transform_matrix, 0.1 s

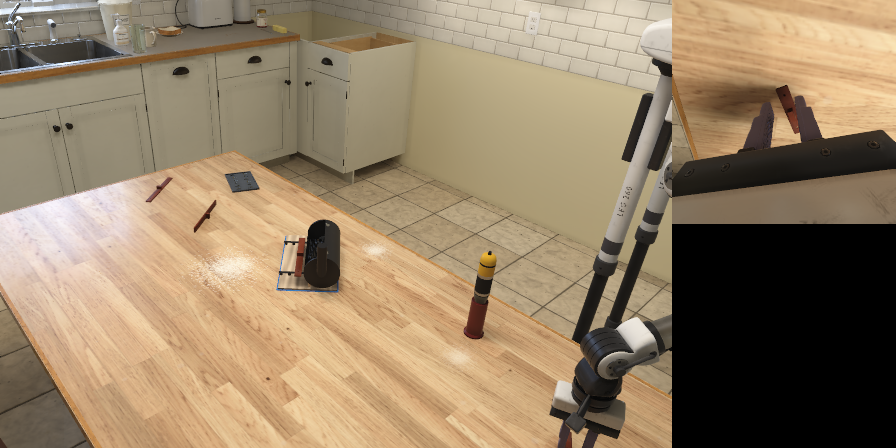R 771 85 49, 1 0 -100, 37 -93 0, 28. Base. Camera 1573 281 891, -60 -63 -50, -74 67 4
matrix: 0.931 0.365 0.005 0.771 0.365 -0.931 0.005 0.085 0.007 -0.003 -1.000 0.049; gripper: 0.028
base: 0.000 0.000 0.000

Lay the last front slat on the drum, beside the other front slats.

matrix: 0.978 0.206 -0.001 0.767 0.206 -0.978 -0.001 0.084 -0.001 0.001 -1.000 0.058
